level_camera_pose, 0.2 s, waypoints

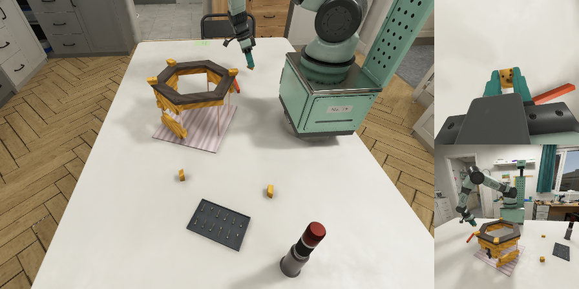R 164 522 1063, 34 92 -19, -1 -20 -98, 23. Camera 584, -1 72 70, 100 1 0
R541630516534592481499480402023

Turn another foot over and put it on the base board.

R543630516522595478508476403000
